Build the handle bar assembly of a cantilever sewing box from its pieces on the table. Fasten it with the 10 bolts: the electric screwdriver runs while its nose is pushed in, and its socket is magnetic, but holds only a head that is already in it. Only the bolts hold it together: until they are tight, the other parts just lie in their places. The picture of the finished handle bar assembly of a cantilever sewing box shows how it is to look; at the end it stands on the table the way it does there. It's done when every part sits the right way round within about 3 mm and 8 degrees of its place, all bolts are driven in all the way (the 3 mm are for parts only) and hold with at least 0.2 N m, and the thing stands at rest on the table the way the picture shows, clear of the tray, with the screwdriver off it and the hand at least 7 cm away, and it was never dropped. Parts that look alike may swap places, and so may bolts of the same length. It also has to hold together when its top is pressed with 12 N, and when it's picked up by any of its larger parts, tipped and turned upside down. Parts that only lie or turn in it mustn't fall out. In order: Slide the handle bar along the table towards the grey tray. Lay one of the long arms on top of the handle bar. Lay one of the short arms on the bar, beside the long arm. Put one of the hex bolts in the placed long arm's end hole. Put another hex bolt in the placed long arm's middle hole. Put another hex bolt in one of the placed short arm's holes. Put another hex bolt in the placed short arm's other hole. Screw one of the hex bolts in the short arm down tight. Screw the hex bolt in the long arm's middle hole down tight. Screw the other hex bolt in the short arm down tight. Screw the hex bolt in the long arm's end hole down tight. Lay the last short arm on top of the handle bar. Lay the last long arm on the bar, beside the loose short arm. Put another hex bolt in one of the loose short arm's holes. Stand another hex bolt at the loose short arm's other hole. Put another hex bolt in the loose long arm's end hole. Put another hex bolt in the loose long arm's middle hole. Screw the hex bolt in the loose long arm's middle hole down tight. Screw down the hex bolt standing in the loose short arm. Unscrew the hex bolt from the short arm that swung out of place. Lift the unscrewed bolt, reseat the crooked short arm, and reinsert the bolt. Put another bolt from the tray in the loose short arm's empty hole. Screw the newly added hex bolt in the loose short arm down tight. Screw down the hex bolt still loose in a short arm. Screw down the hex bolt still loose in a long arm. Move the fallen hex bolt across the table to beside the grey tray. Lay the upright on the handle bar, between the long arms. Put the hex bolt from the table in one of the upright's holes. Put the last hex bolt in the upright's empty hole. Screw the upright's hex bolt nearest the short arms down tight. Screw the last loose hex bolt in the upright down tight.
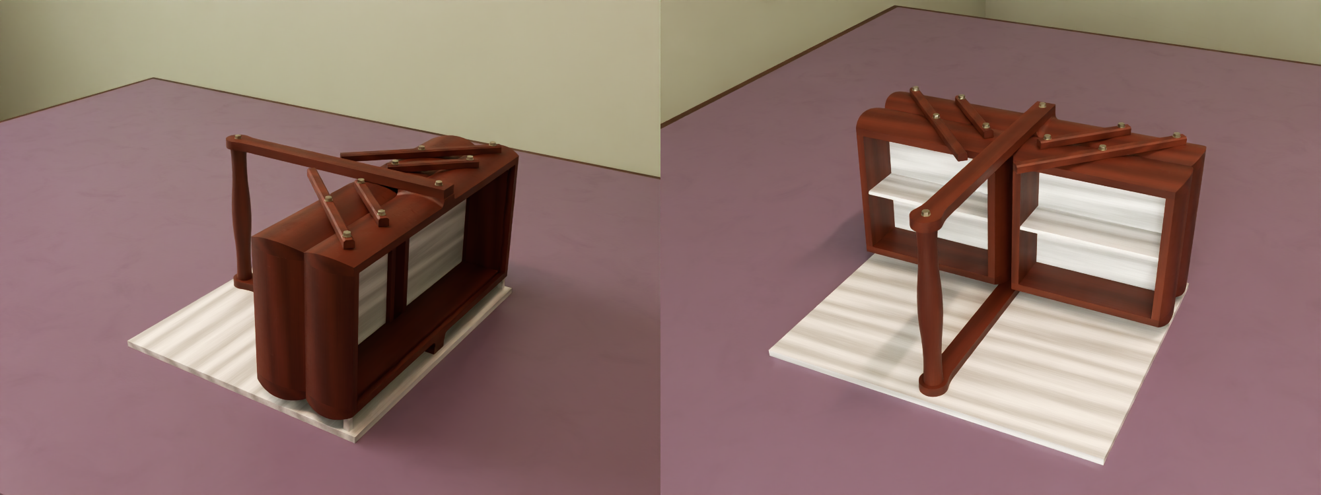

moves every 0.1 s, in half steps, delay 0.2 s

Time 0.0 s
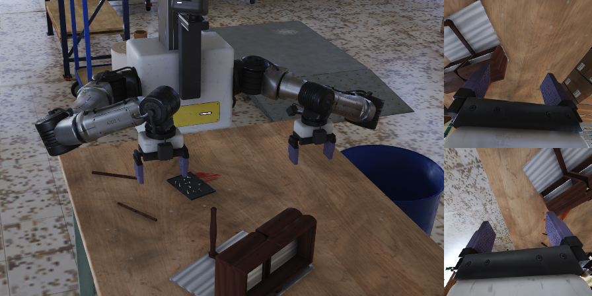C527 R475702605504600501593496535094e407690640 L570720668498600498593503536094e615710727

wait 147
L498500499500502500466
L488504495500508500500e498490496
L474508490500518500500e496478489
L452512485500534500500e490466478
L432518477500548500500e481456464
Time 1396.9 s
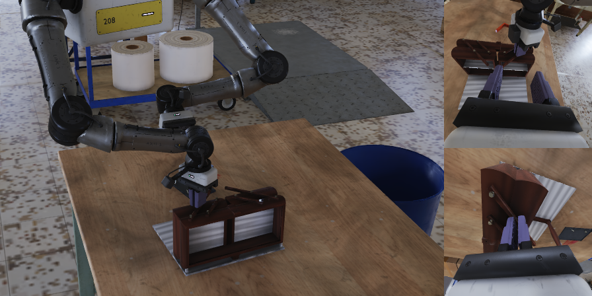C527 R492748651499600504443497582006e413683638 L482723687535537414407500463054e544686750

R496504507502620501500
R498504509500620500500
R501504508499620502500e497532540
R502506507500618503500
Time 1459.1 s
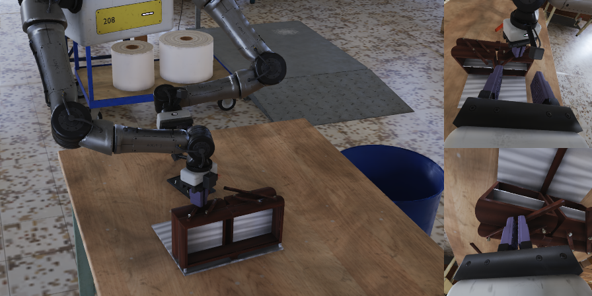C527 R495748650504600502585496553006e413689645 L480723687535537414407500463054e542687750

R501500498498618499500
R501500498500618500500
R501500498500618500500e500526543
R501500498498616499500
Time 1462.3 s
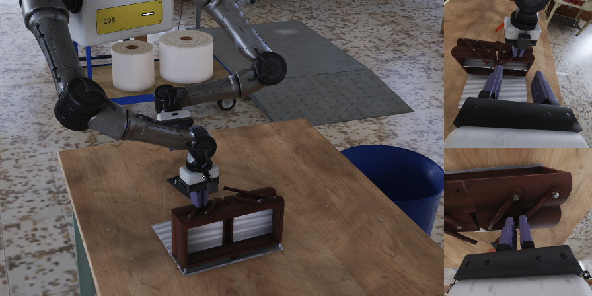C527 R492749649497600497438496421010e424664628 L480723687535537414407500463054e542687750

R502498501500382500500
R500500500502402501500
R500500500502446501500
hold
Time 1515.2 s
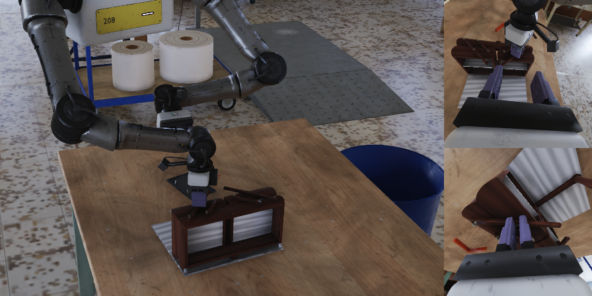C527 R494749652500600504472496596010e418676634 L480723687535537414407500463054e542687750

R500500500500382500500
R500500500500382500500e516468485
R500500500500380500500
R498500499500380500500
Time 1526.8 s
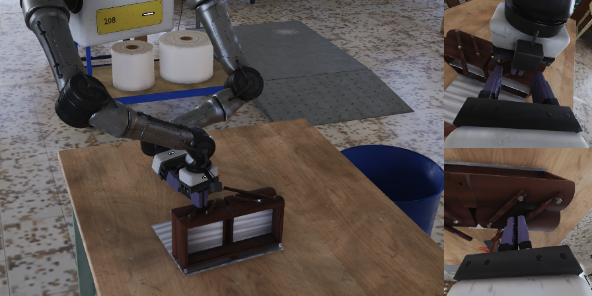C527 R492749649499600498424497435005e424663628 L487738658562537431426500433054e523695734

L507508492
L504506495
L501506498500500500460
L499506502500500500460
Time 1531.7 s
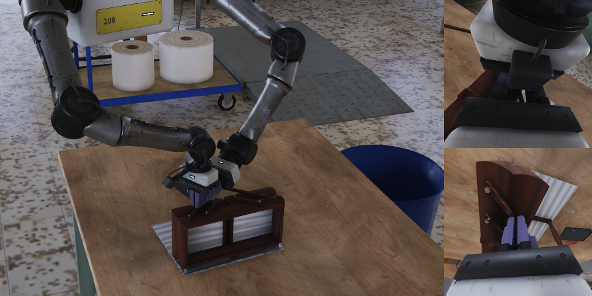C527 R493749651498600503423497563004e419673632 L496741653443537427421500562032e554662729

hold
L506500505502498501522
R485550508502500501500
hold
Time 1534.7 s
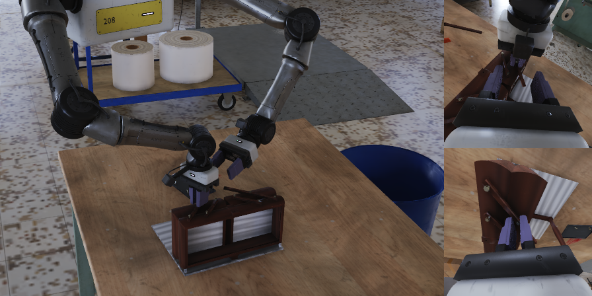C527 R493748652498600503423497563011e419673632 L508731667443537427421499561054e565652743

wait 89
R500496500 L499498504500498500500
R500486500 L495494514500490500500
R502480501500494500506 L493492523500484500500
R503484505502482501500 L491488532500480500500
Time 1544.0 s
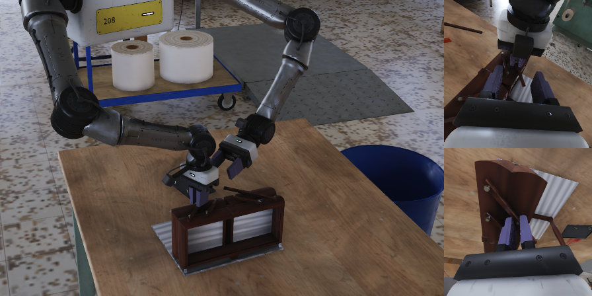C527 R493746652498600503422497563011e418672631 L507731669446537424418499557054e566654747

R506490505502472501500 L491486532500476500500
R509494505500470500500e517484496 L491486535499476502500
R512494505500464500500 L488482535497476500500
R516496503500448500500 L484480534497470500500
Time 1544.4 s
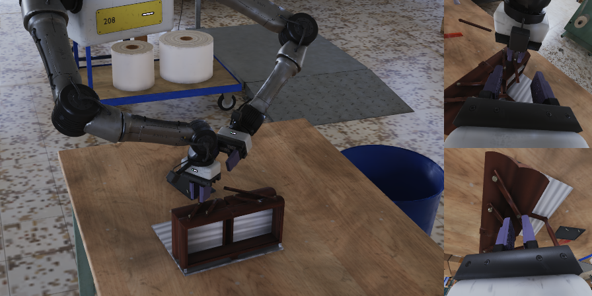C527 R494744653497600503411496546017e420669630 L505728676460537416409499542054e564664767

R517500507500436500500 L475482537500464500500
R518502510500426500500 L463486536501456498500
R522502511500414500500 L449490530501446498500
R520502510500410500500 L435492523500438500500
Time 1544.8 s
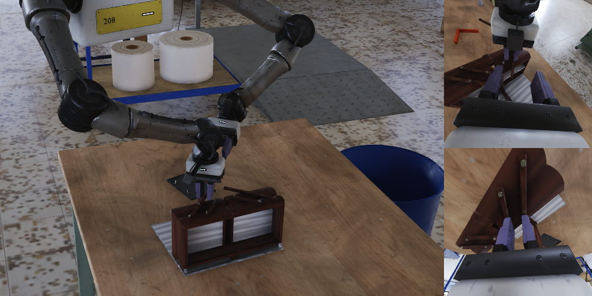C527 R498744654496600501400496497017e425666631 L498724684487537408401499514054e563667771

R520500510498416499500 L426494517500436500500
R516502509500430500500 L442496518500444500500
R513500506500442500500e522484506 L473496519500458500500
R513500506500458500500 L507496519498474499500
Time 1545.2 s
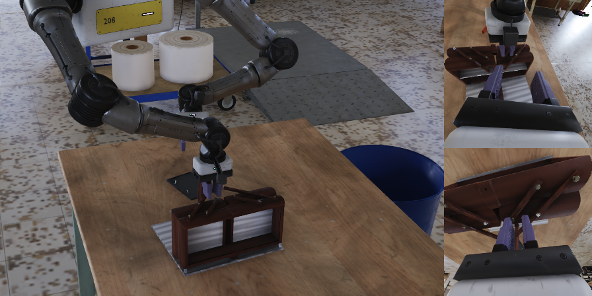C527 R501744655496600498419496442017e432664633 L485723689526538411404500472054e547687767

R510498504500474500500 L527498518497488500500
R504500501500486500500 L532500515499494502500
L525500511
R500500500 L513500506
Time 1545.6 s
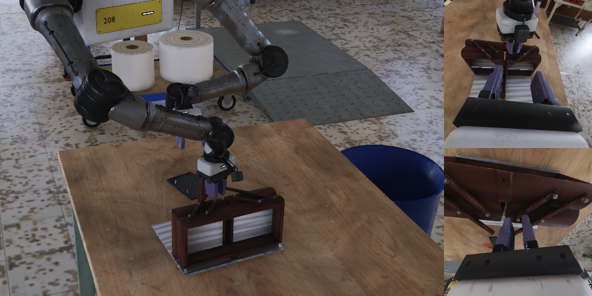C527 R503744655497600498431496428017e434662633 L490723692534537414407499463054e545688771

hold
hold
hold
hold
hold
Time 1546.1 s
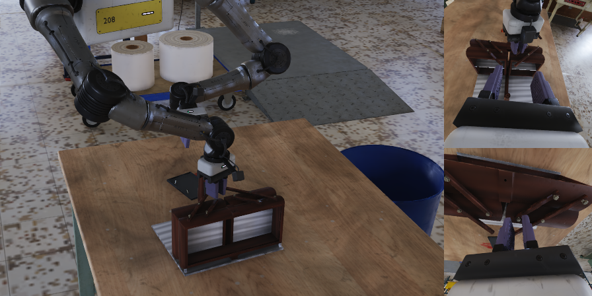C527 R503744655497600498430496428017e434662633 L491723693534537414407499463054e546687772

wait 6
R498500499500484500503
R497504497500448500500
R497506497500422500500
R498506499500414500500
R500506500501414498503
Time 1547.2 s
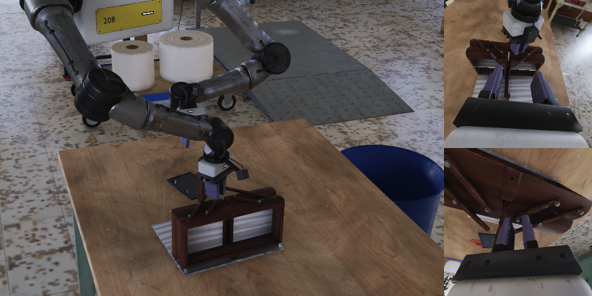C527 R503745654498600497458496409017e435661633 L491723693534537414407499463054e546687772

R502506501500412500495e513486498
R502506501500428500491
R502508501500464500500
R497510500
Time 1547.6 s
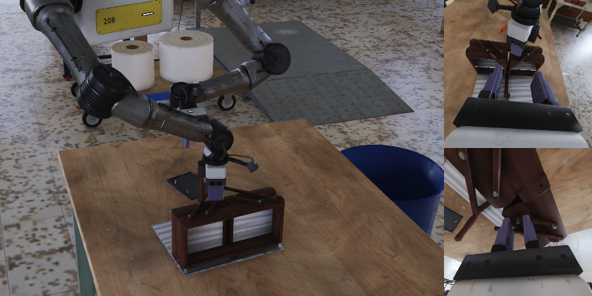C527 R504746653501600496521496402020e437658633 L491723693534537414407499463054e546688772

R499508502
R500504500500500500500
hold
R500502500
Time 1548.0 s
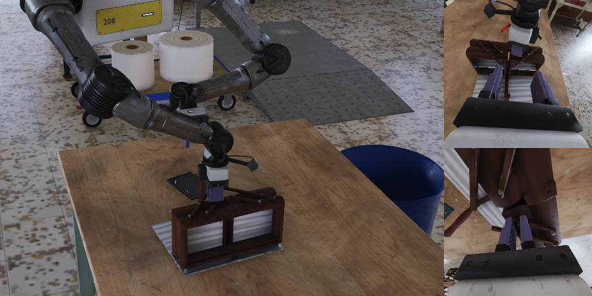C527 R504748654500600496522496403011e437659633 L491723693534537414407499463054e546688772

hold
R500500500500500500488
hold
hold
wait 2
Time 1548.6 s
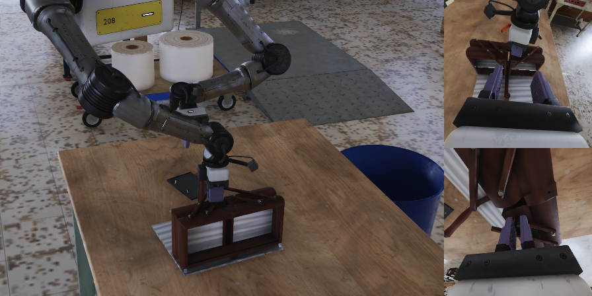C527 R504748654500600496522496403011e437659633 L491723693534537414407499463054e546688772

hold
hold
hold
hold
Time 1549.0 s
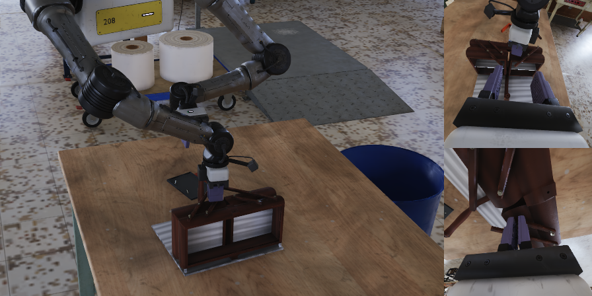C527 R504748653500600496522496403006e437659633 L491723693534537414407499463054e546688772

hold
hold
hold
R502500501500502500500
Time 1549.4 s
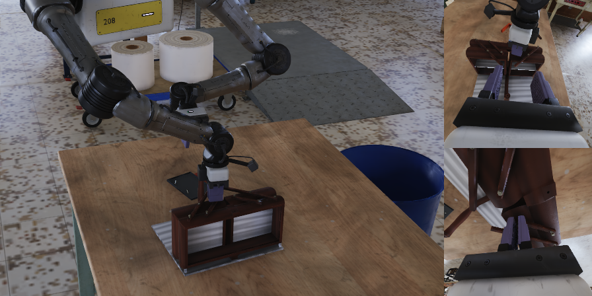C527 R504748653500600496522496403006e437659633 L491723693534537414407499463054e546688772

R502500501500536500500
R502500501501582498500
R502500501501610498500e489514504
R502500501500620500500
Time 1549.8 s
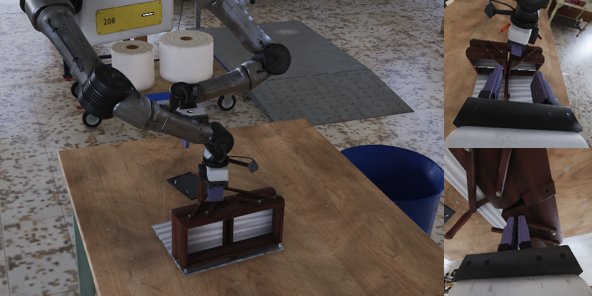C527 R503748654499600496493496400006e436661634 L491723693534537414407499463054e546688772

R500500500500620500500
R500500500500618500500
R500500500500618500500
R498500499500618500500e490518505
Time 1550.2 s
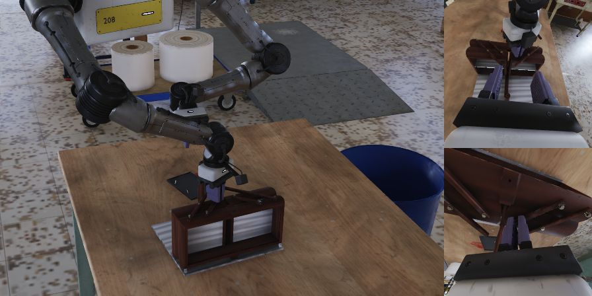C527 R503748655497600498424496435006e433665635 L491723693534537414407499463054e546687772

R498500499500618500500
R498500499500618500500
R498500499500618500500
R498500499500618500500
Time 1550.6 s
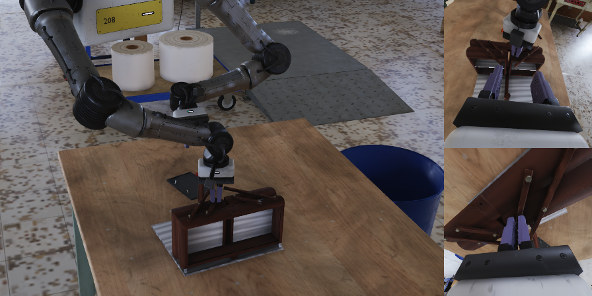C527 R503748657497600502402496517006e431670637 L491723693534537414407499463054e546687772

R498500499500618503500e491522511
R498500499500618503500
R498500499500618500500
R497500497500620500500
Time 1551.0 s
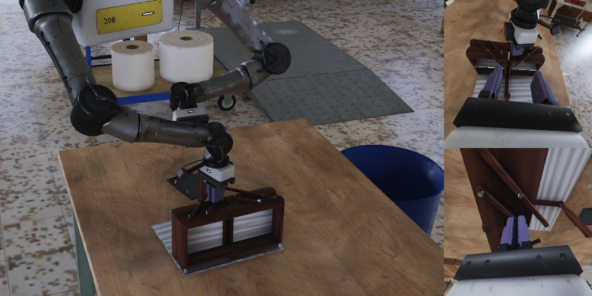C527 R505748657499600504461496592006e428676639 L491723693534537414407499463054e546688772

R498500499500620500500
R498500499499618502500e491524522
R499500502500618500500
R499500502500618500500
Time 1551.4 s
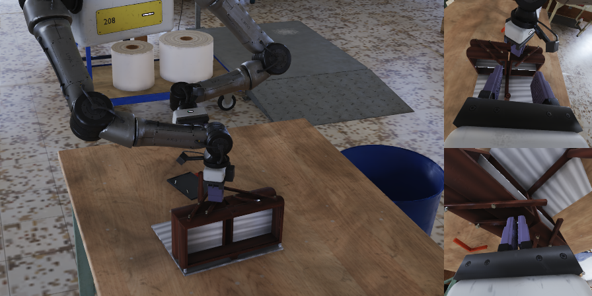C527 R506748656503600503548496588006e426682644 L491723693534537414407499463054e546687772

R499500502500618500500e492526527
R499500502500618500500
R500500503500618500500
R500500500500618500500e495526533
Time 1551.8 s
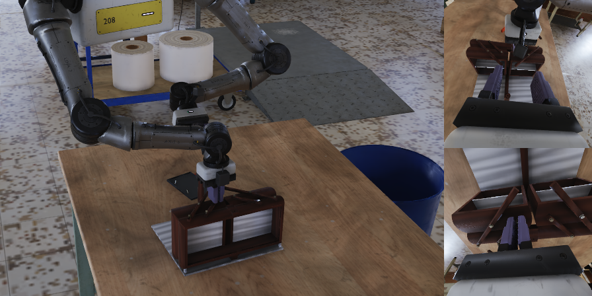C527 R506748654504600500598496518006e424688650 L491723693534537414407499463054e546687772

R500500500500618500500
R500500500500616500515
R502500501500548500504
R502500501500452500500e500488479
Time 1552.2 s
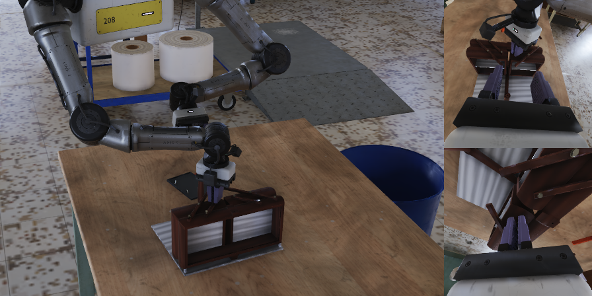C527 R505748653503600498583496444006e423694658 L491723693534537414407499463054e546687772

R502500501500396500500
R502500501500382500500
R500500500501382498500
R498500499500382500500e506468463
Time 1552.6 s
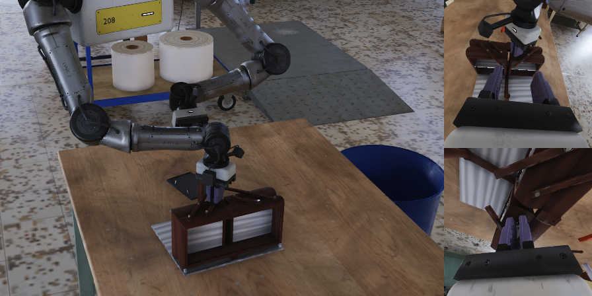C527 R506748654504600499599496487010e424690653 L491723693534537414407499463054e546687772

R498498499500382500500
R501498498500382500500
R502500501502382501500
R500500500502382501500e513468474
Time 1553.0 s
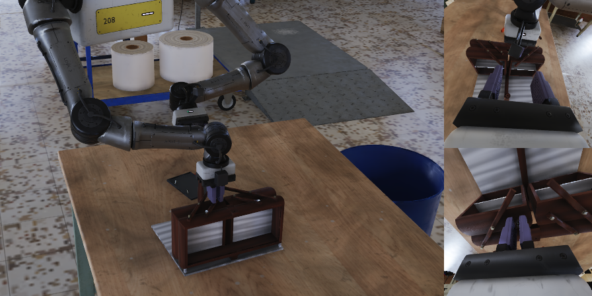C527 R506748656504600502572496569010e425684646 L491723693534537414407499463054e546687772

R500498500500382500500
R501498498500382500500
R500500500500382500500
R500502500500382500500
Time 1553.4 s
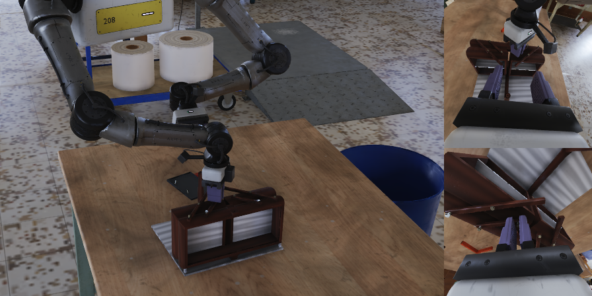C527 R505748657500600504492496600010e427677641 L491723693534537414407499463054e546687772

R498500499500384500500e513470482
R500498500502384501500
R500498500500382500500
R500500500500382500500
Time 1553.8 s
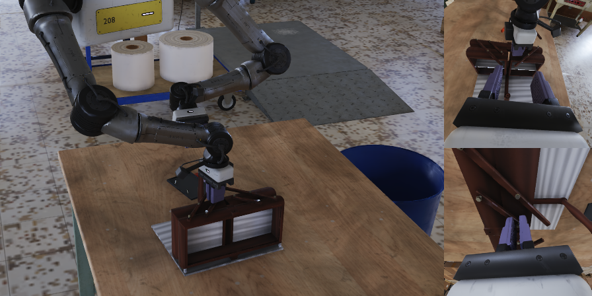C527 R504748657498600503425496566010e430671637 L491723693534537414407499463054e546687772

R500500500500382500500
R500500500500382500500e516474490
R500500500500382500500
R500500500500382500500
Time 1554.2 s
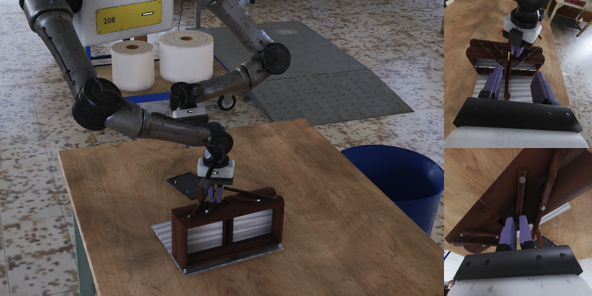C527 R503748656496600499404496472010e433666635 L491723693534537414407499463054e546687772

R499500502500382500500
R500498500500382500490
R500500500500382500500e515476498
R500500500500384500500
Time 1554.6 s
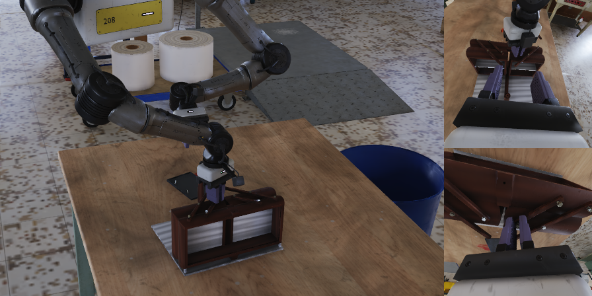C527 R503748654498600497451496413010e435662634 L491723693534537414407499463054e546687772

R500498500500418500500
R500500500500464500500
hold
hold
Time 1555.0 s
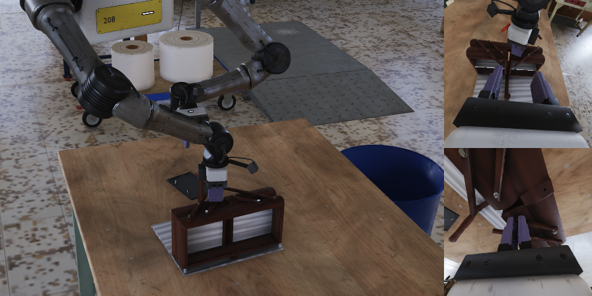C527 R504748653501600496519496402006e437659634 L491723693534537414407499463054e546687772

hold
hold
hold
hold
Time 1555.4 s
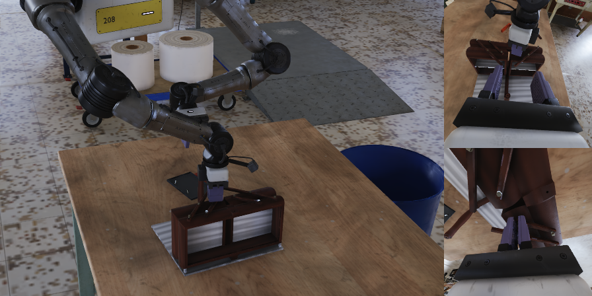C527 R504748653501600496519496402006e437659634 L491723693534537414407499463054e546687772

hold
hold
hold
R500500500500526500500
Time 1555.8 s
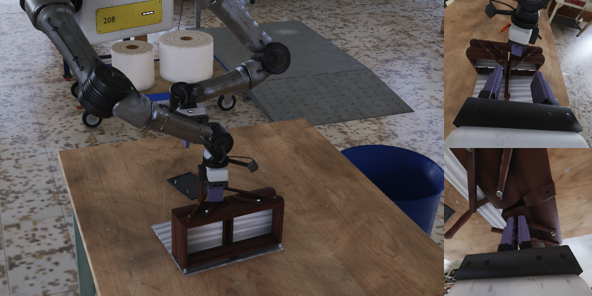C527 R504748653501600496519496402006e437659634 L491723693534537414407499463054e546687772

R500500500500574500500
R500500500500606500500
R500500500500616500500e492516501
R500500500500618500500
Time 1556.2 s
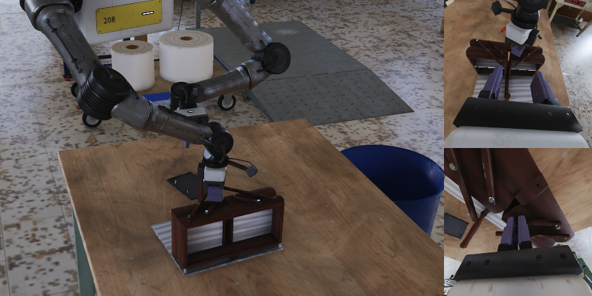C527 R503748654499600496473496404006e435662634 L491723693534537414407499463054e546687772

R501500498500618500500
R501500498500618500500
R501500498500618500500e489518506
R501500498500616500500
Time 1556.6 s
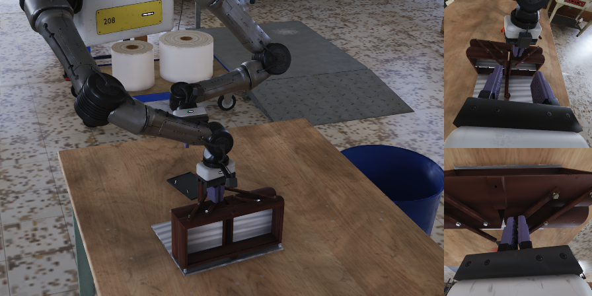C527 R503748656496600499408496460006e433666635 L491723693534537414407499463054e546687772

R500500497500618500500
R500500497500618500500
R500500497500618500500
R501500498500618500500e488522511
